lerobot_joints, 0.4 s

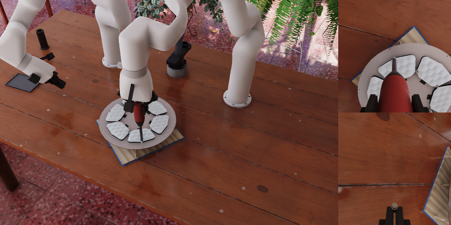R joints -8 17 -15 121 29 82 -50, 417 -368 104, -34 60 -72, -6 75 66, 2. L joints 92 24 -76 103 25 73 24, 517 97 247, -1 -1 -100, 26 -97 0, 36. Camera 1195 552 1015, -64 -32 -70, -44 90 0
{"right_j1.pos": -8.1, "right_j2.pos": 17.2, "right_j3.pos": -14.8, "right_j4.pos": 121.4, "right_j5.pos": 29.0, "right_j6.pos": 81.6, "right_j7.pos": -49.6, "right_grip.pos": 2, "left_j1.pos": 92.1, "left_j2.pos": 24.2, "left_j3.pos": -76.4, "left_j4.pos": 103.1, "left_j5.pos": 25.2, "left_j6.pos": 73.1, "left_j7.pos": 24.0, "left_grip.pos": 41}

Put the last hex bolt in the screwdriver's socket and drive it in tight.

{"right_j1.pos": -2.0, "right_j2.pos": 19.0, "right_j3.pos": -12.9, "right_j4.pos": 121.2, "right_j5.pos": 37.8, "right_j6.pos": 84.8, "right_j7.pos": -14.1, "right_grip.pos": 0, "left_j1.pos": 92.4, "left_j2.pos": 24.2, "left_j3.pos": -76.5, "left_j4.pos": 103.9, "left_j5.pos": 25.2, "left_j6.pos": 72.1, "left_j7.pos": 23.9, "left_grip.pos": 0}
